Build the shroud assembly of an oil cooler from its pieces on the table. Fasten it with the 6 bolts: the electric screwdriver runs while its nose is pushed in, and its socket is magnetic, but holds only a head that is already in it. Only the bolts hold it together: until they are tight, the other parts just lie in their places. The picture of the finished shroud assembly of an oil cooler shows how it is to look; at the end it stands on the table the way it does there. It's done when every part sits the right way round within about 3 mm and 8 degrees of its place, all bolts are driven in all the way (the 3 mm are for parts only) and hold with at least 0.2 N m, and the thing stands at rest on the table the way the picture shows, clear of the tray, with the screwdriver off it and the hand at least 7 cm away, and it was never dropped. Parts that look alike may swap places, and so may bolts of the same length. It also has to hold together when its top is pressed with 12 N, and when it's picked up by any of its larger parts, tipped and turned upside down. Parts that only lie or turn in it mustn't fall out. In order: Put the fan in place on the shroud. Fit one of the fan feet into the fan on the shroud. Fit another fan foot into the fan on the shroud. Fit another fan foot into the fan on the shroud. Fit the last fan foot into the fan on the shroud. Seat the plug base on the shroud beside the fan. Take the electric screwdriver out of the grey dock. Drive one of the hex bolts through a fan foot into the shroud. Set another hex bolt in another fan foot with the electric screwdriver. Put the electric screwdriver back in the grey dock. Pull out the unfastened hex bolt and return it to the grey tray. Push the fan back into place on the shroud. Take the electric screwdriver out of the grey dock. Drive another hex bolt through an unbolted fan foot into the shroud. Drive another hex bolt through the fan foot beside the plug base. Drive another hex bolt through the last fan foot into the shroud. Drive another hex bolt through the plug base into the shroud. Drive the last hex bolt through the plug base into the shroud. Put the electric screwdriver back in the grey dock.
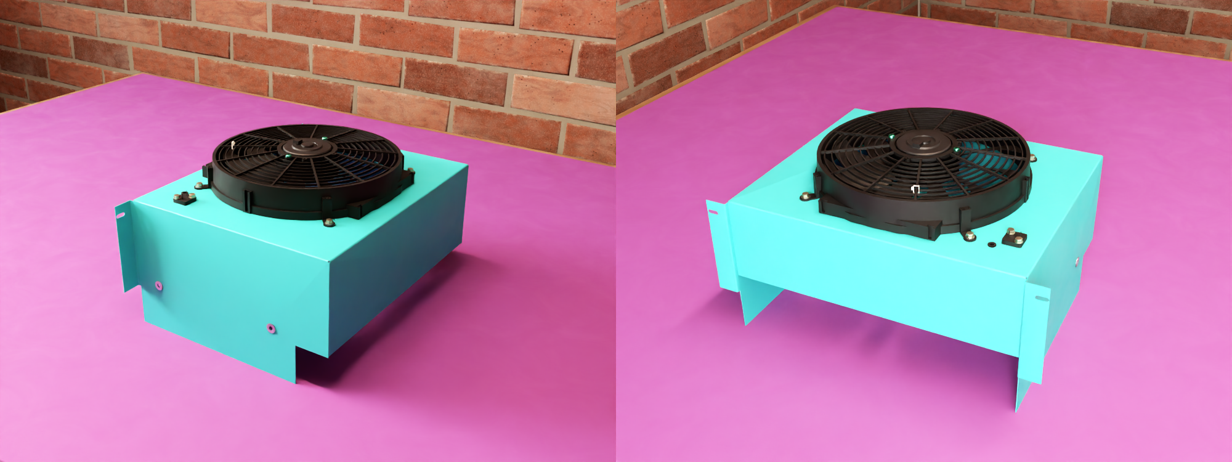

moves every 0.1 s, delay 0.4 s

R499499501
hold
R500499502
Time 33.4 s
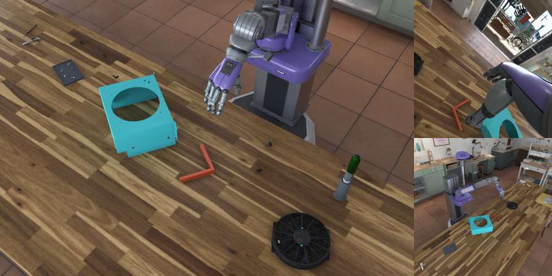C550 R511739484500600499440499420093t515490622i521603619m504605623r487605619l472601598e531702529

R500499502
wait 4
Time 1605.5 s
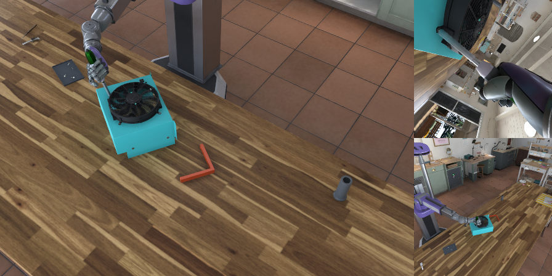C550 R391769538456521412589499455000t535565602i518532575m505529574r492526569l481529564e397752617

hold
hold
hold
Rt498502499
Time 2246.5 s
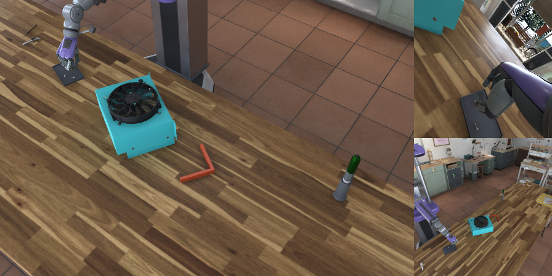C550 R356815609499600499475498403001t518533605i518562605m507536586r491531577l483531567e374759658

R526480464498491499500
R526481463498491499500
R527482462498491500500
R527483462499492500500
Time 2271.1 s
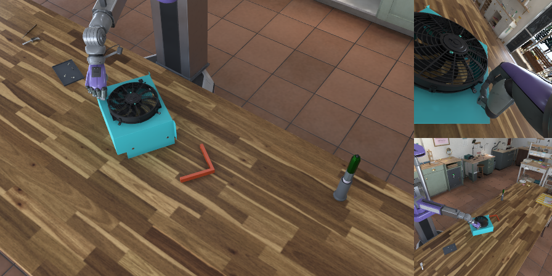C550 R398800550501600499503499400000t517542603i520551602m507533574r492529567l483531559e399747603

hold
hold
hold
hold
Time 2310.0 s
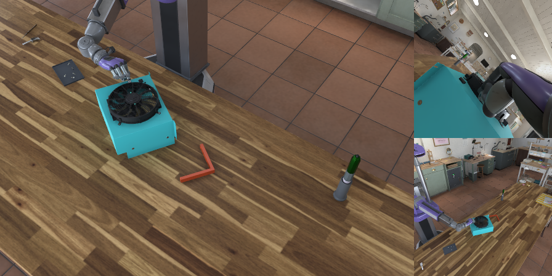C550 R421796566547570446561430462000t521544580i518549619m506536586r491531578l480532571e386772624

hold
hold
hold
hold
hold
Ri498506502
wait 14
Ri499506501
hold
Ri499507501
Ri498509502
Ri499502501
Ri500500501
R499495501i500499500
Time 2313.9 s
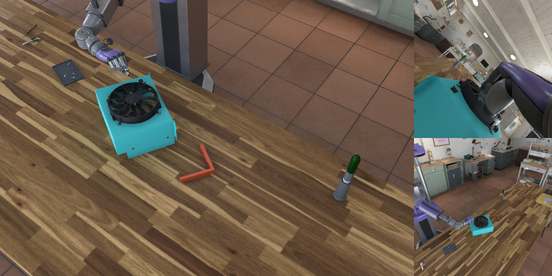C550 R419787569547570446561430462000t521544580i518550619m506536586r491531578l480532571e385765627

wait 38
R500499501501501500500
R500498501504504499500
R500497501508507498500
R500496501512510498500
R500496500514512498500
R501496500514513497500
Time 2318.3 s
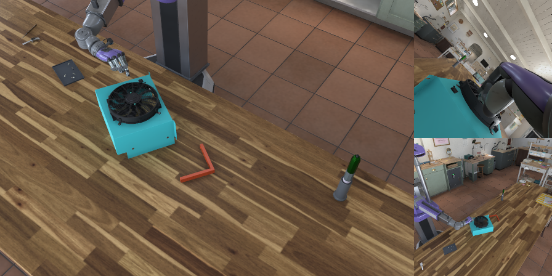C550 R420787569547571447560431461000t521544580i518550619m506536586r491531578l480532571e386764627

R501496500514514497500
R501497501514514497500
R500497501513515497500
R500496500512515496500
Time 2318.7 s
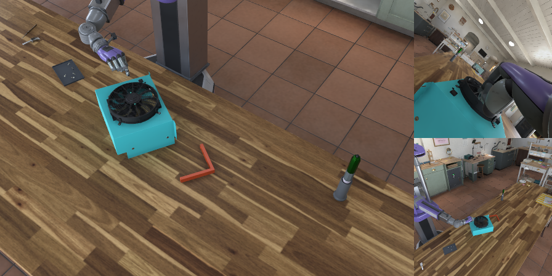C550 R419787568542578453551437441000t521544580i518550619m506536586r491531578l480532571e391759630

R500497500512516496500
R500497500511516496500
R501497500511516496500
R500497500510517495500
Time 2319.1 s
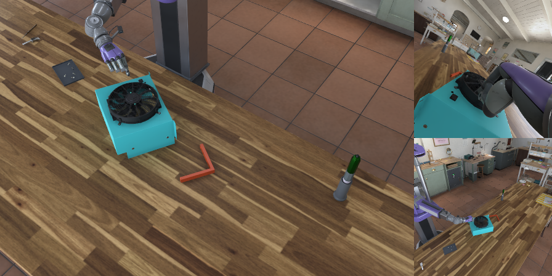C550 R420786568537584461533449421000t521544580i518550619m506536586r491531578l480532571e397754632

R501498501509517495500
R501498501509517495500
R501498501509517495500
R500498501508518494500
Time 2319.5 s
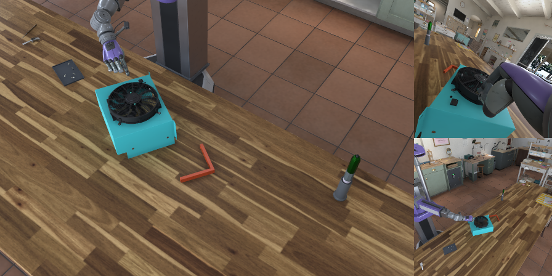C550 R420786568535588467510462408000t521544580i518550619m506536586r491531578l480532571e403749634

R500499501507518494500
R501499500507518495500
R501499500507518495500
R501499501506519495500
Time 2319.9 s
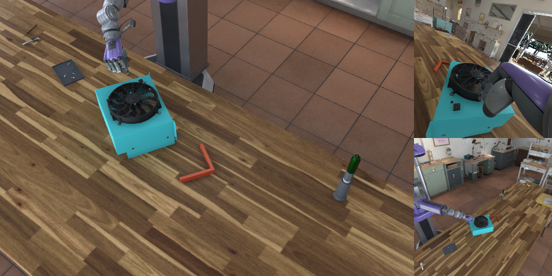C550 R420785568534589470484474405000t521544580i518550619m506536586r491531578l480532571e409746635

R500499502505519495500
R501500502505519495500
R501501501505519496500
R501501501504520497500
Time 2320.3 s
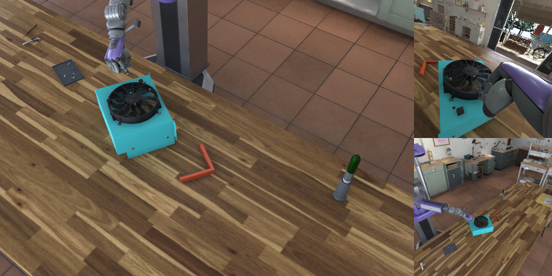C550 R420785568534589470458486410000t521544580i518550619m506536586r491531578l480532571e416744634

R501500501503520497500
R502500502503520497500
R502501502503519498500
R501501502502520498500
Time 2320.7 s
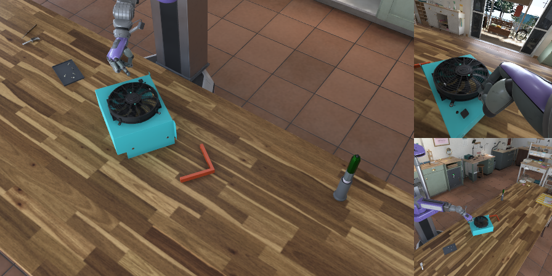C550 R421786568531589467435495425000t521544580i518550619m506536586r491531578l480532571e423742632

R502501501501520498500
R502501501501520499500
R502502501500520500500
R502502501500520500500
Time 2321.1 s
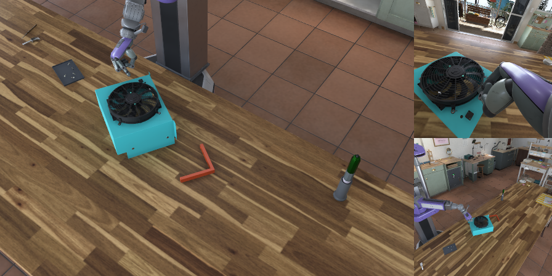C550 R421786569525589463416501446000t521544580i518550619m506536586r491531578l480532571e431741629

R502502501500520500500
R503502501499520500500
R502503501499520500500
R502503501499520501500
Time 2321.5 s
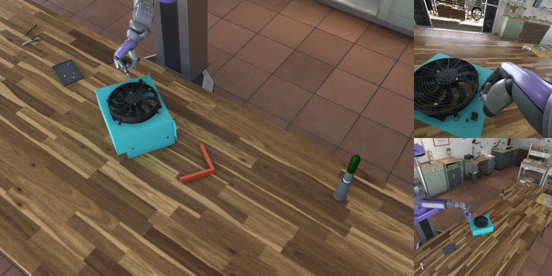C550 R422787569514589457404502473000t521544580i518550619m506536586r491531578l480532571e439742625

R502503500498520502500
R502503500498519502500
R502503500498518502500
R501502501498516501500
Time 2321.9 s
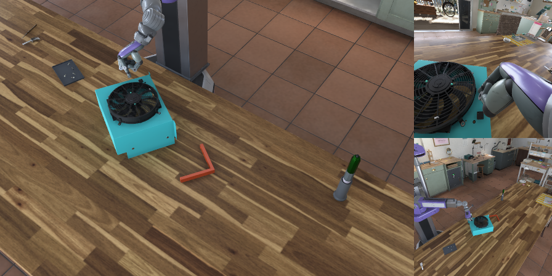C550 R422788569501589454400502502000t521544580i518550619m506536586r491531578l480532571e446743618

R501502501499511501500
R500501501500506501500
hold
hold
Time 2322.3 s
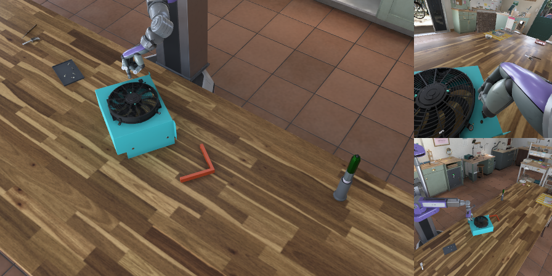C550 R423790568486587452404500529000t521544580i518550619m506536586r491531578l480532571e452746611

hold
hold
hold
hold
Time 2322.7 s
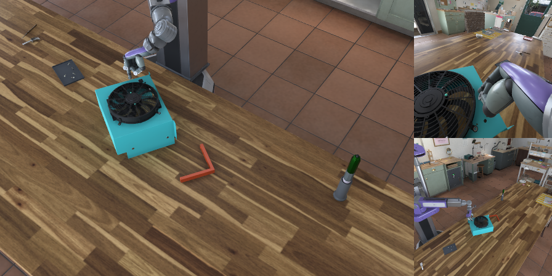C550 R423790569481586453407499536000t521544580i518550619m506536586r491531578l480532571e454747609

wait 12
R500503500
R500509499500499499500
R500511499
R499510499
R499507498
R498503497
R498500498
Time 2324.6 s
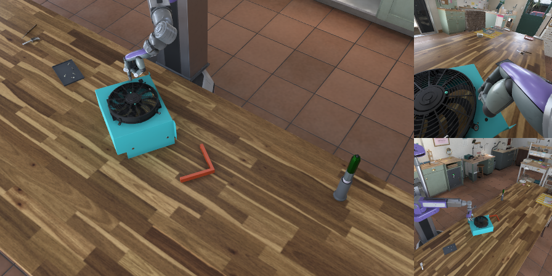C550 R423794568482587453406500535000t521544580i518550619m506536586r491531578l480532571e453749609

hold
hold
R500499501
hold
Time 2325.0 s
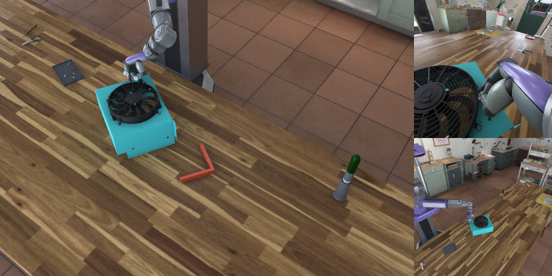C550 R422796567482587453406500535000t521544580i518550619m506536586r491531578l480532571e453751608

hold
hold
hold
hold
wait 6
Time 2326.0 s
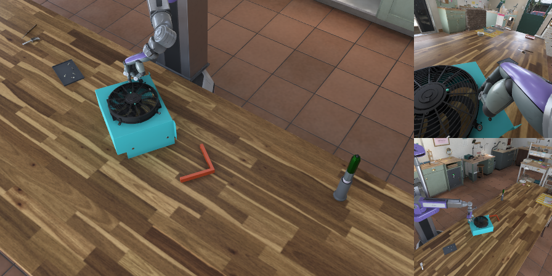C550 R423796567483587453406500535000t521544580i518550619m506536586r491531578l480532571e453751608

hold
hold
hold
hold
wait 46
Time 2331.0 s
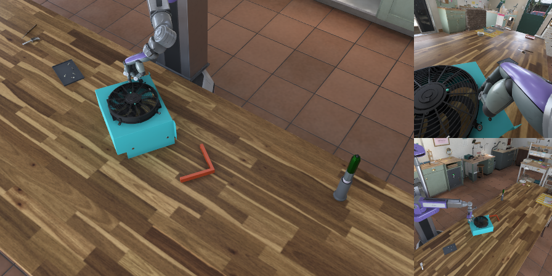C550 R423796567483587453406500535000t521544580i518550619m506536586r491531578l480532571e453751608

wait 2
R498499501
hold
R498499500
R498499500
hold
R498499501
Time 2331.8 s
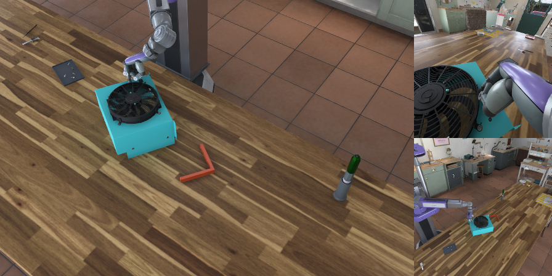C550 R422796567483587453406500535000t521544580i518550619m506536586r491531578l480532571e453751608

R498499501
R497499501
hold
hold
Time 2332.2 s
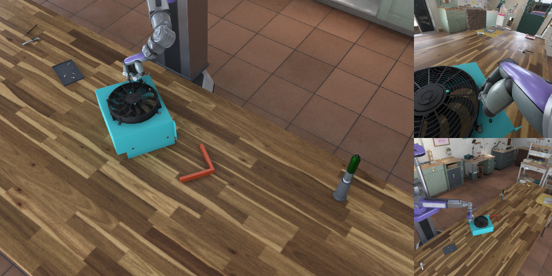C550 R422796566483587453406500535000t521544580i518550619m506536586r491531578l480532571e452751608

R499499500
hold
hold
hold
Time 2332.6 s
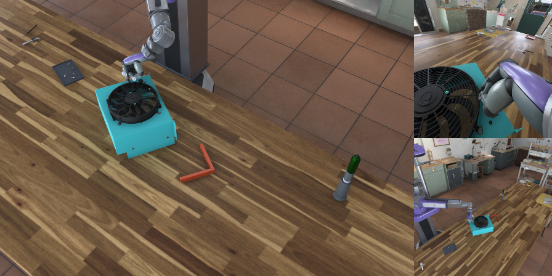C550 R421796567483587453406500535000t521544580i518550619m506536586r491531578l480532571e452751608

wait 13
Ri500499500
hold
hold
hold
hold
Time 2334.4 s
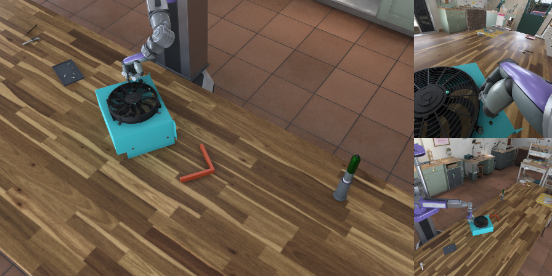C550 R421796566483587453406500535000t521544580i518550619m506536586r491531578l480532571e452751607

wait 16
Ri500499499
hold
Ri500498499
Ri499502501
Ri500498500
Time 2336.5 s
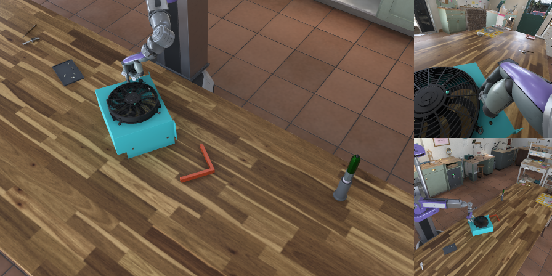C550 R421796566483587453406500535000t521544580i518550619m506536586r491531578l480532571e452751607

Ri499500500
Ri500497499
hold
hold
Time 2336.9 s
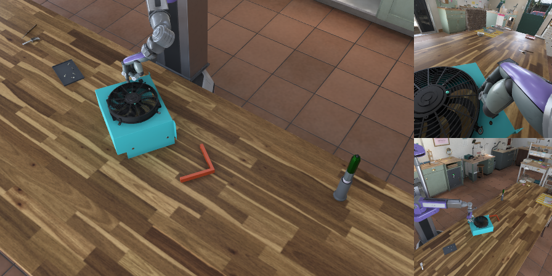C550 R421796566483587453406500535000t521545580i518551620m506536587r491531578l480532571e452751607

hold
hold
hold
hold
